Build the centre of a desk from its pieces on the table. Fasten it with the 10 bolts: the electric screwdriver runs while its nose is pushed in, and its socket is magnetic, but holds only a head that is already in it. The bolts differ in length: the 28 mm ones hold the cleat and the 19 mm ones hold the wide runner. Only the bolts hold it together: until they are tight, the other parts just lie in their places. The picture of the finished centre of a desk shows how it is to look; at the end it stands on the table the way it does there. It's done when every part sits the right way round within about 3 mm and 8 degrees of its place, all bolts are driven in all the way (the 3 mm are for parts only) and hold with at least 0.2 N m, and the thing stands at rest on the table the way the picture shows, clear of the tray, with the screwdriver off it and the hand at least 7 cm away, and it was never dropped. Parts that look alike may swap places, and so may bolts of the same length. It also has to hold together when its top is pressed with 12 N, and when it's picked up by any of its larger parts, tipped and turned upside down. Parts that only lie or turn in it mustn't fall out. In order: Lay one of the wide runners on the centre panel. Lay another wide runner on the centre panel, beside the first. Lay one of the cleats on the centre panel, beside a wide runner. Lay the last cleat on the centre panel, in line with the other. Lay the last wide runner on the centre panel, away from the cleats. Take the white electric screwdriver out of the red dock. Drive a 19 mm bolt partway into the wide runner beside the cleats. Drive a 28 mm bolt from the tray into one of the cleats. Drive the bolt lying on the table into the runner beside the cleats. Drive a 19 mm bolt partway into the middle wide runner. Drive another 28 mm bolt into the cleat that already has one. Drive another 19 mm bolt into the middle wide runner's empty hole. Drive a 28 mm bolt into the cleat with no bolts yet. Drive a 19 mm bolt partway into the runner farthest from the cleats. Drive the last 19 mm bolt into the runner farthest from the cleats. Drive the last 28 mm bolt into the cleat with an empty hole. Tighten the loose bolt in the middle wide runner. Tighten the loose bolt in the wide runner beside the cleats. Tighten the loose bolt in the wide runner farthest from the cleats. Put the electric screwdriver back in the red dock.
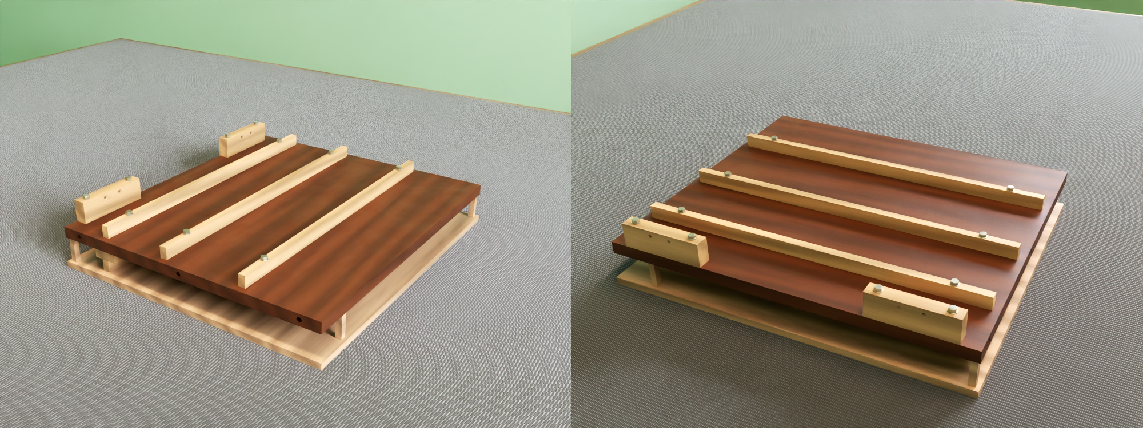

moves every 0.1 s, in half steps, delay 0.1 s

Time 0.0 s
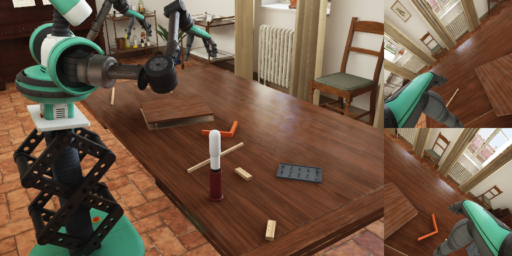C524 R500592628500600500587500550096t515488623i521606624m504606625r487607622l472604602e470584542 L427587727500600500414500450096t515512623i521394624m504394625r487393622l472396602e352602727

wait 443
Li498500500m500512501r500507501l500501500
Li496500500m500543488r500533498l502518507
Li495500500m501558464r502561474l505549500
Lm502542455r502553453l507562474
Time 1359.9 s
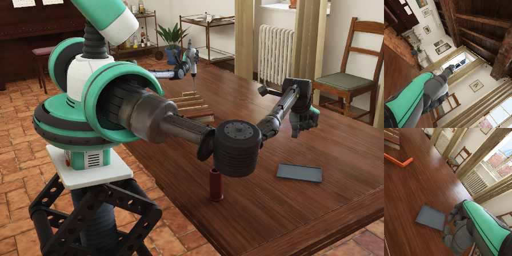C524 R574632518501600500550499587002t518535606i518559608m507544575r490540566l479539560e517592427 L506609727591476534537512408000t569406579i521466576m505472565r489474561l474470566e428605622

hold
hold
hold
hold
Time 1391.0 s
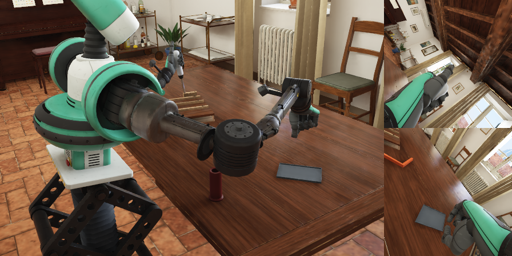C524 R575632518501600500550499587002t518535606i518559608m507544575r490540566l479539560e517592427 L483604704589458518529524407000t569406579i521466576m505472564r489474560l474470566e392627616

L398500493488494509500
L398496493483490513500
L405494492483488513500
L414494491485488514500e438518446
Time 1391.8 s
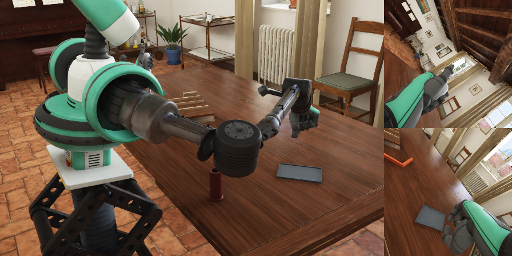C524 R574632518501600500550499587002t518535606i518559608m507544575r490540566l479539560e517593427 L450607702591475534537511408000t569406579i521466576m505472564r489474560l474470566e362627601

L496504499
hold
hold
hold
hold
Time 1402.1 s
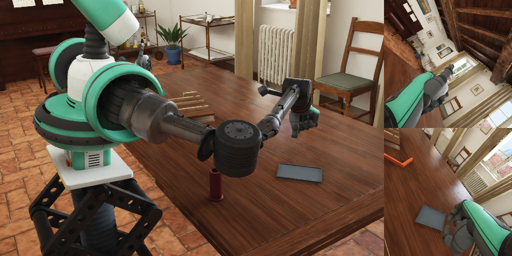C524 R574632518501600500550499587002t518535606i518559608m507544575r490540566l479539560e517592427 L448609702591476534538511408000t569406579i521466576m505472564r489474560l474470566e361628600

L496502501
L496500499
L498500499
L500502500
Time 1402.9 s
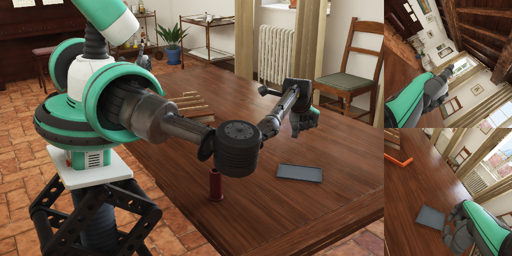C524 R575632518501600500550499587002t518535606i518559608m507544575r490540566l479539560e517592427 L448609703591476535538511408000t569406579i521466576m505472564r489474560l474470566e361628600

hold
hold
hold
hold
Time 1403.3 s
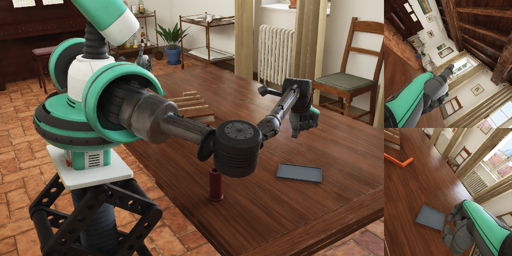C524 R575632518501600500550499587002t518535606i518559608m507544575r490540566l479539560e517592427 L448610703591476535538510408000t569406579i521466576m505472564r489474560l474470566e361628600

hold
L498500499
L498502499
L500506500
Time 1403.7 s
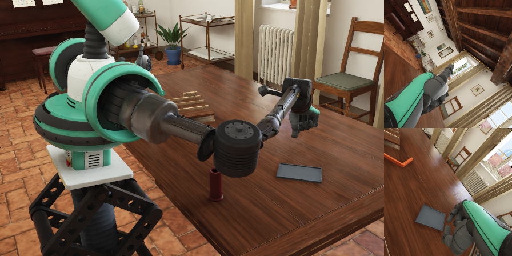C524 R575632518501600500550499587002t518535606i518559608m507544575r490540566l479539560e517592427 L448610703590476535538510408000t569406579i521466576m505472564r489474560l474470566e361628600

L500508500
L500508500
hold
L500508500
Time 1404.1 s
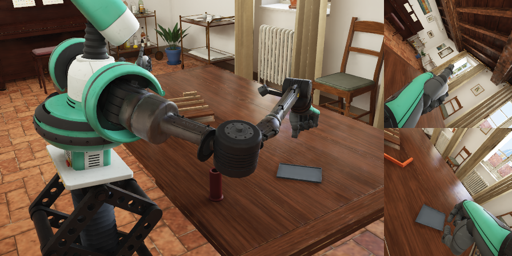C524 R575632518501600500550499587002t518535606i518559608m507544575r490540566l479539560e517592427 L448611703591476535538511408000t569406579i521466576m505472564r489474560l474470566e361628600

hold
L499508502
L499508502
hold
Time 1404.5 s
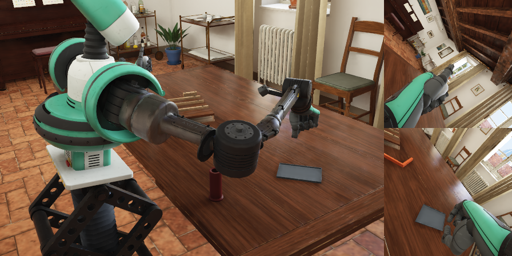C524 R575632518501600500550499587002t518535606i518559608m507544575r490540566l479539560e517592427 L448611703591476535538511408000t569406579i521466576m505472564r489474560l474470566e361628600

L498510499
hold
hold
hold
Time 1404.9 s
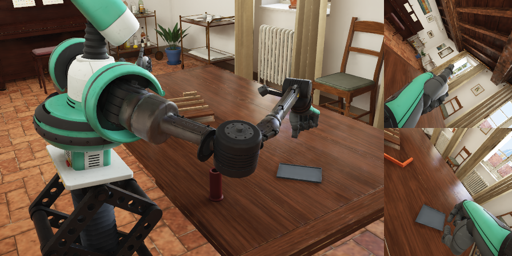C524 R575632518501600500550499587002t518535606i518559608m507544575r490540566l479539560e517592427 L448611703591476535538511408000t569406579i521466576m505472564r489474560l474470566e361629600

hold
L499510502
hold
hold
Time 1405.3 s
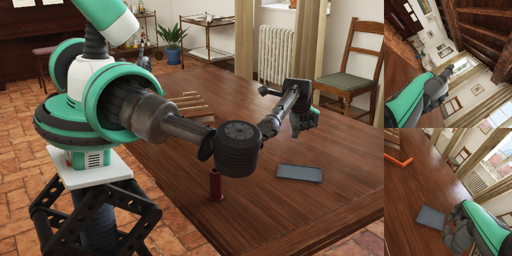C524 R575632518501600500550499587002t518535606i518559608m507544575r490540566l479539560e517592427 L448611703591476535538511408000t569406579i521466576m505472564r489474560l474470566e361629600

hold
hold
L497510501
hold
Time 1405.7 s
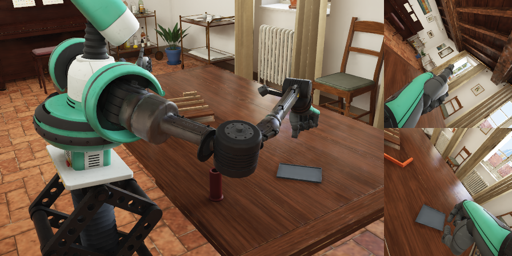C524 R575632518501600500550499587002t518535606i518559608m507544575r490540566l479539560e517592427 L448611703591476535538511408000t569406579i521466576m505472564r489474560l474470566e362629600

hold
L499510502
hold
hold
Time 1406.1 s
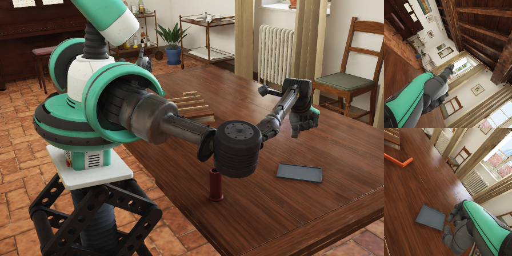C524 R575632518501600500550499587002t518535606i518559608m507544575r490540566l479539560e517592427 L448612703591476535538511408000t569406579i521466576m505472564r489474560l474470566e362629600

hold
L497510501
hold
hold
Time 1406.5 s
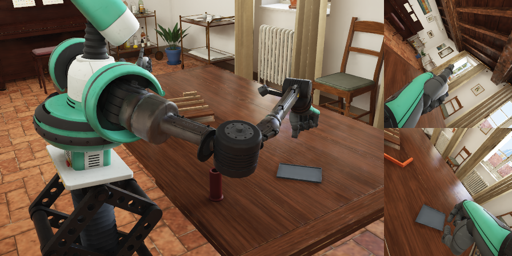C524 R575632518501600500550499587002t518535606i518559608m507544575r490540566l479539560e517592427 L448612703591476535538511408000t569406579i521466576m505472564r489474560l474470566e362629600

hold
hold
hold
hold
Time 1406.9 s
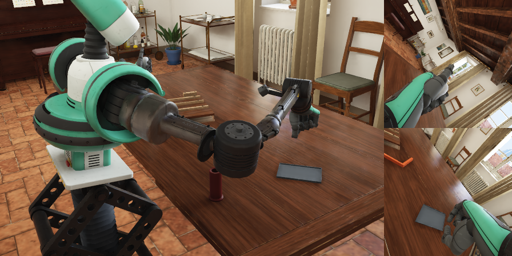C524 R575632518501600500550499587002t518535606i518559608m507544575r490540566l479539560e517592427 L448612703591476535538511408000t569406579i521466576m505472564r489474560l474470566e361629600

hold
L499510502
hold
hold
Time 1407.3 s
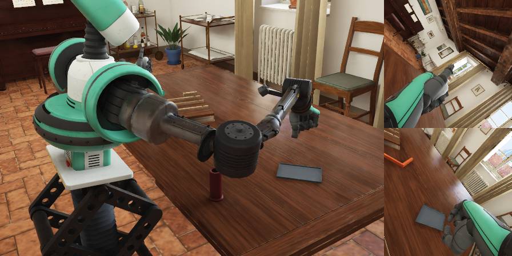C524 R575632518501600500550499587002t518535606i518559608m507544575r490540566l479539560e517592427 L448612703590476535539511408000t569406579i521466576m505472564r489474560l474470566e362629600

hold
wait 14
L497508501
L497502501
L499492502
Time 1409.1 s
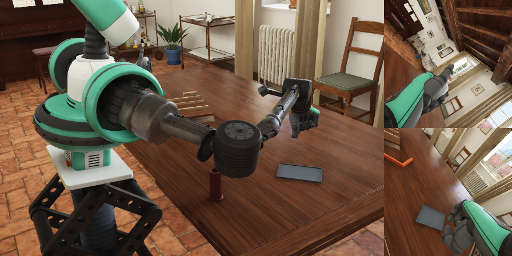C524 R575632518501600500550499587002t518535606i518559608m507544575r490540566l479539560e517592427 L448612703591476535538511408000t569406579i521466576m506472564r489474560l474470566e362629600

L499480502
L498470499
L499462497
L499470496
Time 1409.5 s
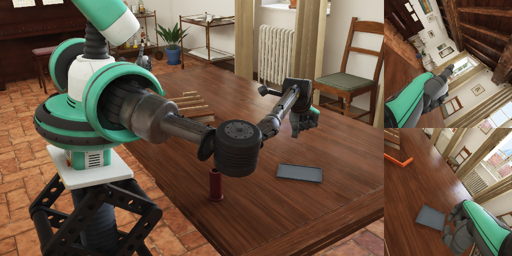C524 R575632519501600500550500587002t518535606i518559608m507544575r490540566l479539560e517593427 L448609703590475535538510408000t569406579i521466576m505472564r489474560l474470566e362629600

L501484496
hold
hold
L500500500
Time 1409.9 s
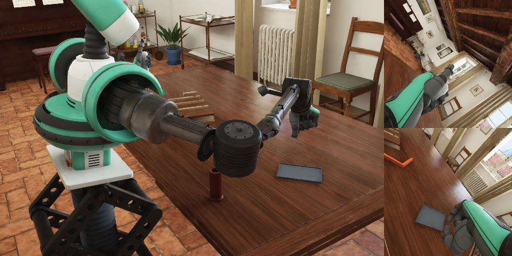C524 R574632518501600500550499587002t518535606i518559608m507544575r490540566l479539560e517592427 L448605703591476535538511408000t569406579i521466576m505472564r489474560l474470566e361628600

hold
hold
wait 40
L499496496
L501492492
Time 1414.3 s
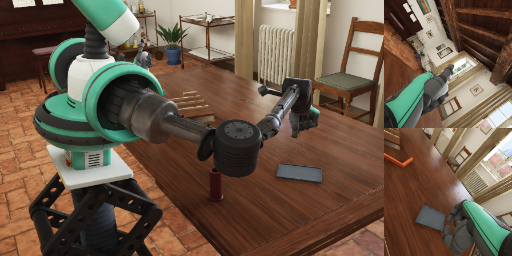C524 R575632518501600500550499587002t518535606i518559608m507544575r490540566l479539560e517592427 L448605703591475535538511408000t569406579i521466576m505472564r489474560l474470566e361628600

L503488480
L505488462
L513490441
L521494423
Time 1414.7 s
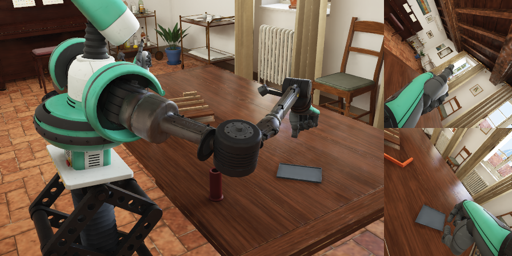C524 R575632518501600500550499587002t518535606i518559608m507544575r490540566l479539560e517592427 L449604698591476535538511408000t569406579i521466576m505472564r489474560l474470566e358626599

L525498411
L527504408
L525506411500502500500
L524510415
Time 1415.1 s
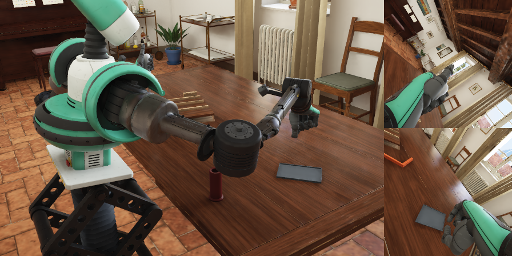C524 R575632518501600500550499587002t518535606i518559608m507544575r490540566l479539560e517592427 L453604681591476535538511408000t569406579i521466576m505472564r489474560l474470566e353626593

L520514431
L514516448
L508514471502502501500
L502512488
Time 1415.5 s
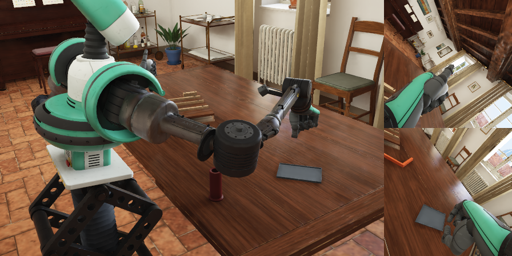C524 R575632518501600500550499587002t518535606i518559608m507544575r490540566l479539560e517592427 L458607666591476535538511408000t569406579i521466576m505472564r489474560l474470566e352629587

L499506496
hold
hold
hold
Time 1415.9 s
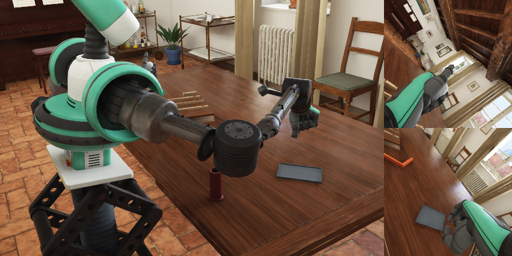C524 R574632518501600500550499587002t518535606i518559608m507544575r490540566l479539560e517592427 L458609665591475534537511408000t569406579i521466576m505472564r489474560l474470566e352630585

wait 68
L497502501
L497504503
hold
hold
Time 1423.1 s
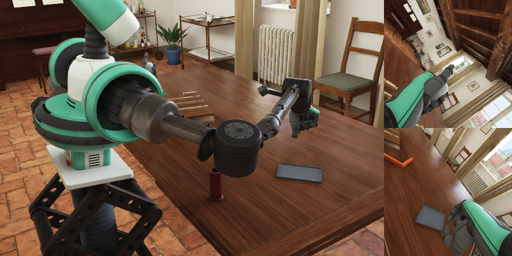C524 R575632518501600500550499587002t518535606i518559608m507544575r490540566l479539560e517592427 L458609665591475534537511408000t569406579i521466576m505472564r489474560l474470566e352630585

hold
hold
hold
hold
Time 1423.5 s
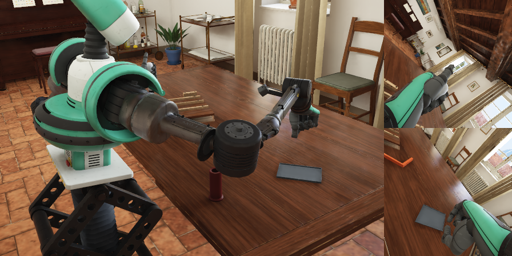C524 R575632518501600500550499587002t518535606i518559608m507544575r490540566l479539560e517592427 L458609665591475534537511408000t569406579i521466576m505472564r489474560l474470566e352630585

hold
hold
hold
hold
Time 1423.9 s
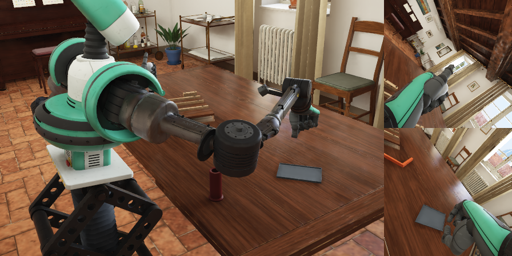C524 R575632518501600500550499587002t518535606i518559608m507544575r490540566l479539560e517592427 L458609665591475534537511408000t569406579i521466576m505472564r489474560l474470566e352630585

hold
hold
hold
hold
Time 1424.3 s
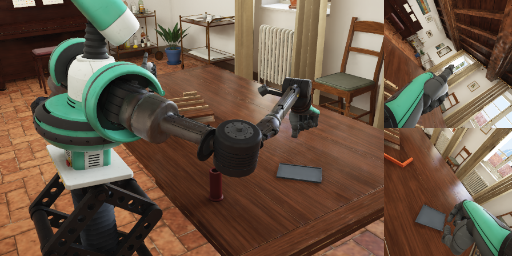C524 R575632518501600500550499587002t518535606i518559608m507544575r490540566l479539560e517592427 L458609665591475534537511408000t569406579i521466576m505472564r489474560l474470566e352630585

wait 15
L497500501
hold
L497504501
L498506499
L500506500
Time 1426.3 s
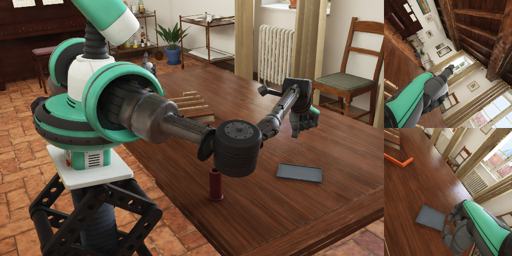C524 R575632518501600500550499587002t518535606i518559608m507544575r490540566l479539560e517592427 L457609665591475534537511408000t569406579i521466576m505472564r489474560l474470566e352630585

L501506503
L499504504
hold
L496504499
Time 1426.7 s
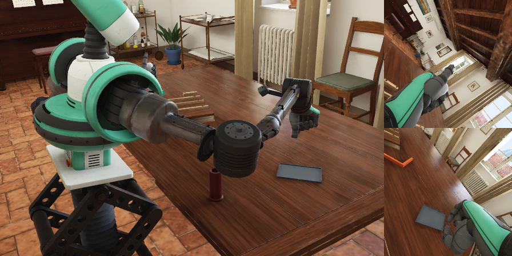C524 R575632518501600500550499587002t518535606i518559608m507544575r490540566l479539560e517592427 L457610666591476534537511408000t569406579i521466576m505472564r489474560l474470566e352630585

hold
L499506497
L501506498
L503506499
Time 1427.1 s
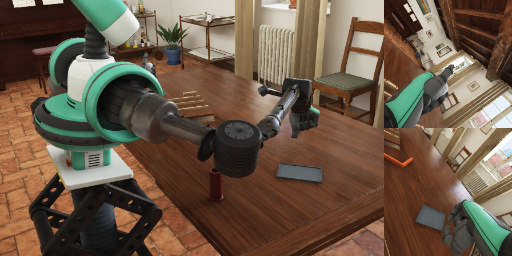C524 R575632518501600500550499587002t518535606i518559608m507544575r490540566l479539560e517592427 L457610665591475534537511408000t569406579i521466576m505472564r489474560l474470566e352630585

L499498502
hold
hold
hold
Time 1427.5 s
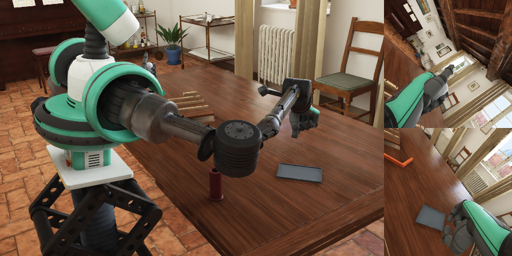C524 R575632518501600500550499587002t518535606i518559608m507544575r490540566l479539560e517593427 L457609665591475534537511408000t569406579i521466576m505472564r489474560l474470566e352630585

hold
hold
hold
L498504499
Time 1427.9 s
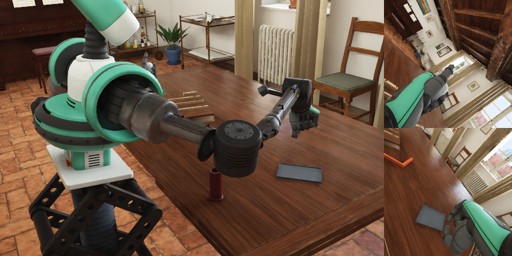C524 R574632518501600500550499587002t518535606i518559608m507544575r490540566l479539560e517592427 L457609665591475534537511408000t569406579i521466576m505472564r489474560l474470566e352630585

L498506499
L500508500
L500508500
L497508501
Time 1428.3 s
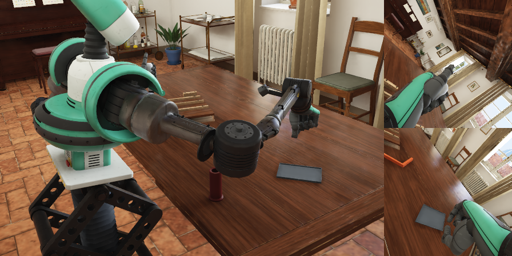C524 R575632518501600500550499587002t518535606i518559608m507544575r490540566l479539560e517592427 L457610665591475534537512408000t569406579i521466576m505472564r489474560l474470566e352630585

L497508501
L499508502
L500508500
L498508499
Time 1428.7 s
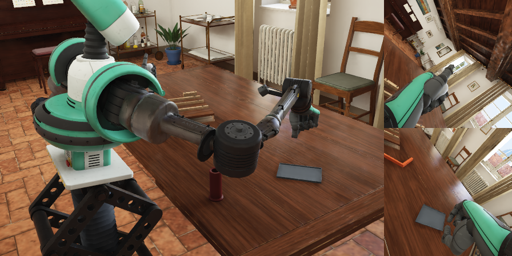C524 R575632518501600500550499587002t518535606i518559608m507544575r490540566l479539560e517592427 L457610665591475534537512408000t569406579i521466576m505472564r489474560l474470566e352630585

L498508499
hold
L499510502
hold
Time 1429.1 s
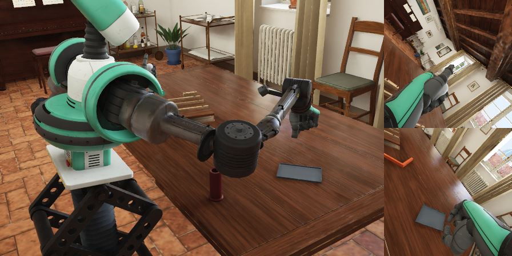C524 R575632518501600500550499587002t518535606i518559608m507544575r490540566l479539560e517592427 L457611665591475534537512408000t569406579i521466576m505472564r489474560l474470566e352631584

hold
hold
hold
Le526540456
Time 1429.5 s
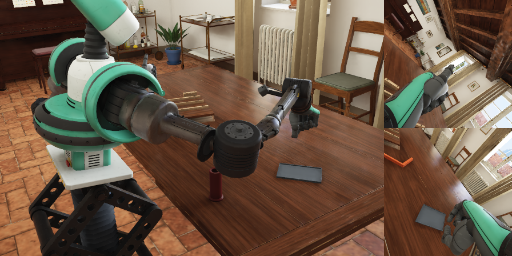C524 R574632518501600500550499587002t518535606i518559608m507544575r490540566l479539560e517592427 L457611665591475534537512408000t569406579i521466576m505472564r489474560l474470566e352631585

hold
L498508499
hold
L497510501
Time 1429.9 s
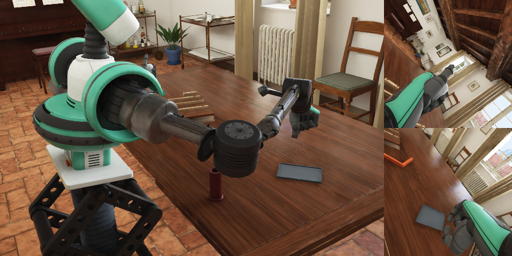C524 R575632518501600500550499587002t518535606i518559608m507544575r490540566l479539560e517592427 L457611665591476534537512408000t569407579i521466576m505472564r489474560l474470566e356636579

hold
L497510501
hold
hold
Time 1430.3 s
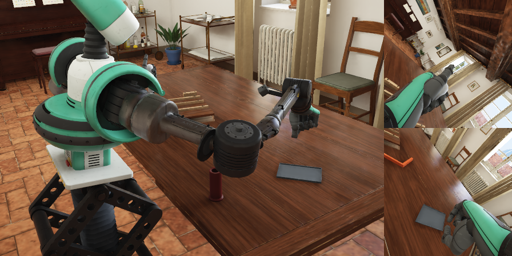C524 R575632518501600500550499587002t518535606i518559608m507544575r490540566l479539560e517592427 L457611665591475534537512408000t569407579i521466576m505472564r489474560l474470566e356636579

hold
hold
L499510502
hold
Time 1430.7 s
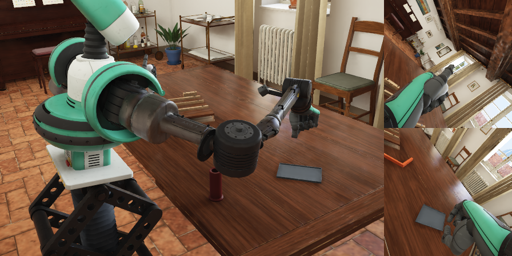C524 R574632518501600500550499587002t518535606i518559608m507544575r490540566l479539560e517592427 L457612665591475534537512408000t569407579i521466576m505472564r489474560l474470566e356636579

hold
hold
hold
L497510501
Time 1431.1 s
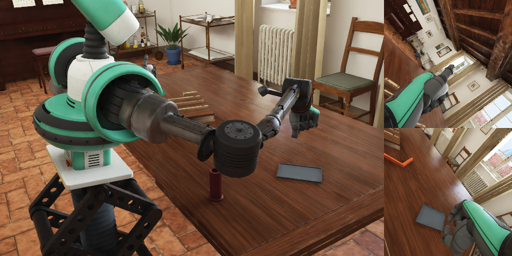C524 R574632518501600500550499587002t518535606i518559608m507544575r490540566l479539560e517592427 L457612665591476534537512408000t569407579i521466576m505472564r489474560l474470566e356636579

hold
hold
hold
hold
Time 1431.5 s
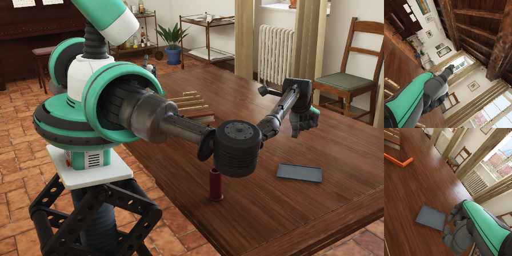C524 R575632518501600500550499587002t518535606i518559608m507544575r490540566l479539560e517592427 L457612665591476534538512408000t570407579i521466576m505472565r489474561l474470566e356636579

hold
hold
hold
hold
